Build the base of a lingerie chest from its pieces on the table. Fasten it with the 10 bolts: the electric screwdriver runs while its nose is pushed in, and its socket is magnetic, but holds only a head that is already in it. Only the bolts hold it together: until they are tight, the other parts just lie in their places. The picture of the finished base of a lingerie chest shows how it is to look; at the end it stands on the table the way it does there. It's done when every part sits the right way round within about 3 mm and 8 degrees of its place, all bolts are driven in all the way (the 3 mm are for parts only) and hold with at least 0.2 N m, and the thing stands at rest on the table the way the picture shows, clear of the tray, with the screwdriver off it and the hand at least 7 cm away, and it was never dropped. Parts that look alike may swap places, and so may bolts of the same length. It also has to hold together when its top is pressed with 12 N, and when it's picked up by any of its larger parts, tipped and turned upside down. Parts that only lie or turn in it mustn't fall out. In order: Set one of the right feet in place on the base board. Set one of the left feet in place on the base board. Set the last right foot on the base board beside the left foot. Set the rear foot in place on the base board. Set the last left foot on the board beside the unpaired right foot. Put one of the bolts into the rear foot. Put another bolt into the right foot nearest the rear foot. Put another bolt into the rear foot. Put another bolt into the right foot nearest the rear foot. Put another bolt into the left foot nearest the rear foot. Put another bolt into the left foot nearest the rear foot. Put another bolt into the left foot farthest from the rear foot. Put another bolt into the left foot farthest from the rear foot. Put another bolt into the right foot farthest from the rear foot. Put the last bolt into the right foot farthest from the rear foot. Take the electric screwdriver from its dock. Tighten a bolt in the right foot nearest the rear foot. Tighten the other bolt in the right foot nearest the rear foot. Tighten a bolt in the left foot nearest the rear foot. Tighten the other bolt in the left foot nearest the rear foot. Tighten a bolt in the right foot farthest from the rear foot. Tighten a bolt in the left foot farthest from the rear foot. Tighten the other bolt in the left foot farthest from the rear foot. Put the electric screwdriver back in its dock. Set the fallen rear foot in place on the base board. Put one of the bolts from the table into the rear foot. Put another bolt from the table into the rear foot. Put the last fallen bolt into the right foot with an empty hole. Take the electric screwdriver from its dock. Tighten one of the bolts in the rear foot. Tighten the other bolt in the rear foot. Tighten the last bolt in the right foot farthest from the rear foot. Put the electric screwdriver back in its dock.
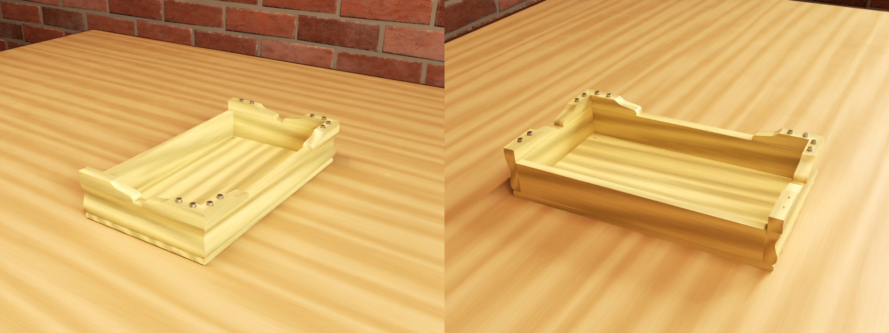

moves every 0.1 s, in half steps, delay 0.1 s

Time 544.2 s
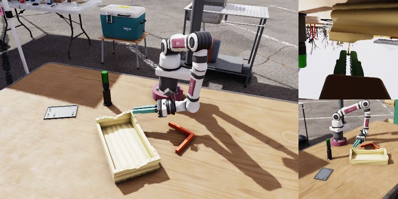C534 R486648448401515503496496400006

R500504500
hold
hold
hold
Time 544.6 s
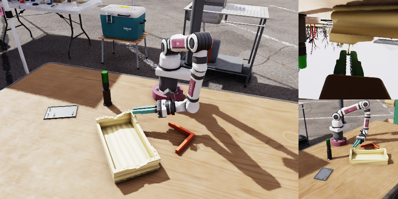C534 R486648448401515504496496400006

hold
hold
R500502500
R500504500
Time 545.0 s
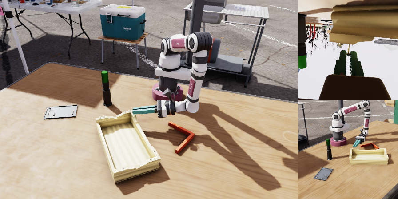C534 R486648448401515504496496400006

R500504500
R500504500500500500505
hold
R500502500
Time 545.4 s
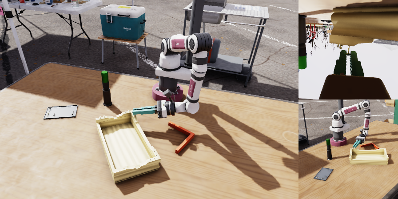C534 R486649448401515504496496400006

hold
hold
hold
hold
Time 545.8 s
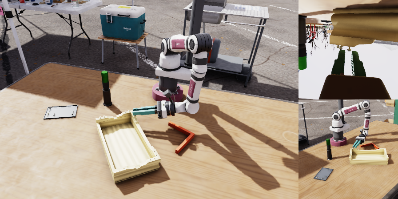C534 R486649448401515504496496400011

hold
hold
hold
hold
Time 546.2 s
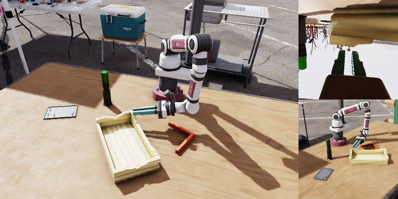C534 R486649448401515504496496400011

hold
hold
hold
hold
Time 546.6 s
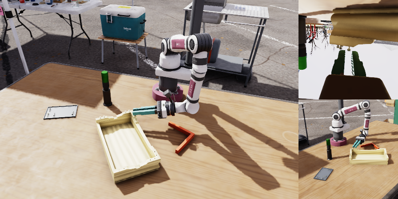C534 R486649448401515504496496400011

hold
hold
hold
hold
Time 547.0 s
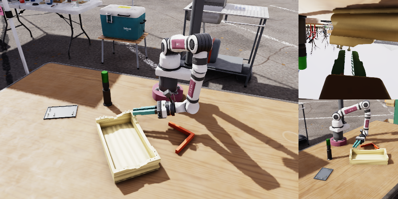C534 R486649448401515504496496400011

hold
hold
hold
hold
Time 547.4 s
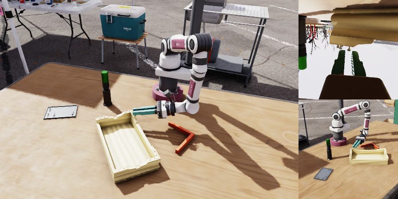C534 R486649448401515504496496400011

hold
hold
hold
hold
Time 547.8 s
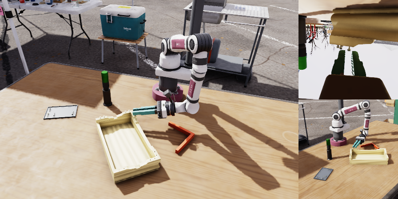C534 R486649448401515504496496400011

hold
hold
hold
hold
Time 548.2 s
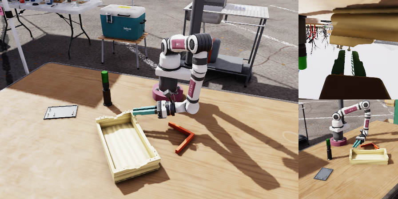C534 R486649448401515504496496400011

hold
hold
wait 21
R500494500
R498484501497502499500
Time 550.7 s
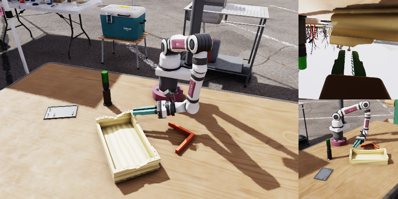C534 R486649448401515504496496400011

R491476504487508499500
R483470506476516498504
R474470510466528500500
R465474515455536500500
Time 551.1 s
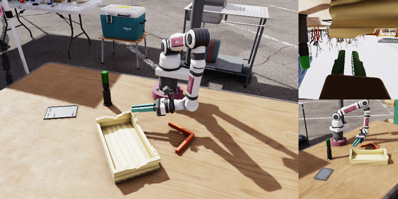C534 R485645448402517508490488401011

R458480518447544501500
R453484518444548504497
R451488518443550508500
R451492518444550510507
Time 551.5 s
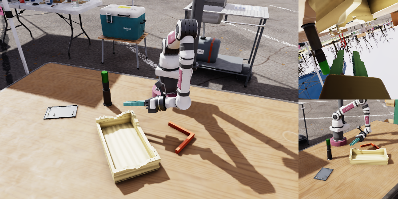C534 R476640451407523529463455419015

R451496518445550512500
R453498518445550514500
R453498518447552518500
R452500516449552519500
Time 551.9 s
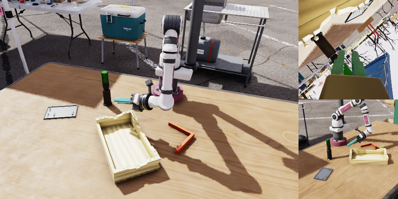C534 R466639455420532551445427460012

R452502516450552521500
R452504514451554523500
R452506514453554524500
R452506514455554523500
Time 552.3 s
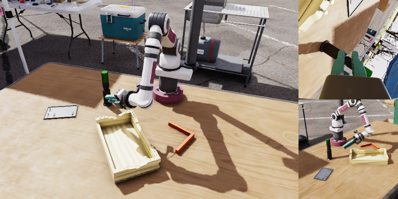C534 R456639458438543565451413511012

R451508512456554525500
R452508509457556529500
R453510511460556530500
R453512511460558530500
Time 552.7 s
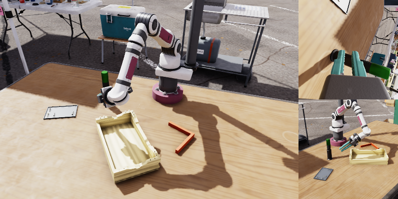C534 R446641461457555571480417552012

R452512509462558529500
R452512509464558530500
R452514509467558532500
R453516507467560532500
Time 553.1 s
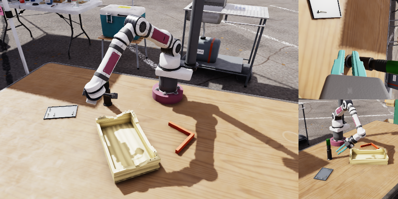C534 R436643463474567570523434572012

R453518507467562532500
R453518507469562531500
R453522505471562530500
R453524505473562529500
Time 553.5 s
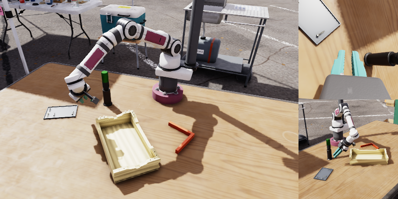C534 R427646465488578562567460563012

R453528505473564529500
R456532504474564527500
R461536504475562524500
R465538503479560523500
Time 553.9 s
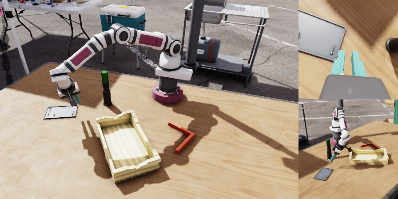C534 R417651466498587549594485530012

R473538502484550519500
R482536498488538513500
R490528497492522507500
R496520500495510504500
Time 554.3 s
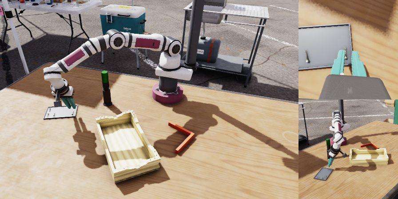C534 R412659467503592538600500494012

R497512499
hold
R500502500500500500500
hold
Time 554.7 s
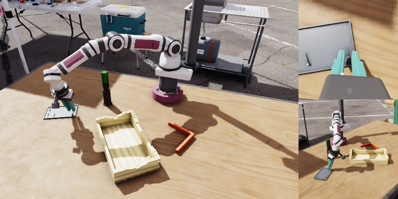C534 R411662467503593536599501489012

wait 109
R500504500
R502514499
R502520499
R499520498
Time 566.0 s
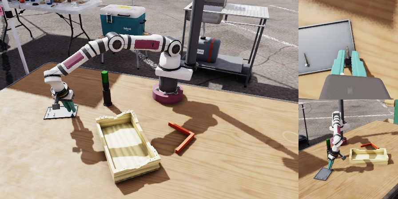C534 R411664467503593536599501489012

R499514498
hold
R498502501
R494500500
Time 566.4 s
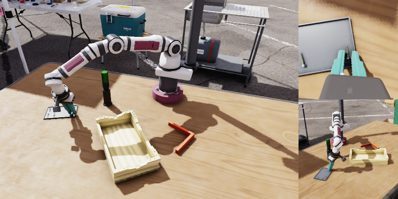C534 R411666467503593536599501489012

R490500502
R490500502
R492504501
R496508500
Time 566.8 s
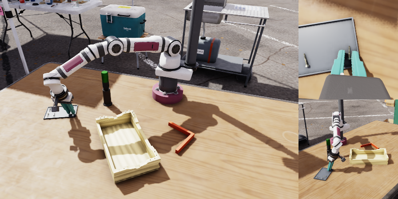C534 R410666467503593536599501489012

hold
R500504500
R500502500500500500495
hold
hold
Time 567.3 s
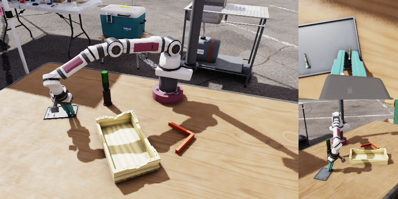C534 R409667467503593536599501489012

R500502500500500500497
hold
hold
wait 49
R502492499499500498500
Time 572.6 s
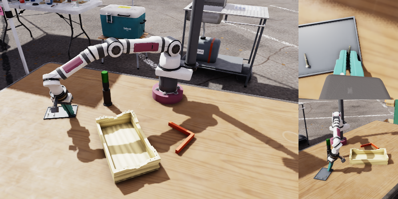C534 R409667467503593536599501489006

R505482496497498497500
R515466488493496494500
R526452478488492490500
R542444463481488484500
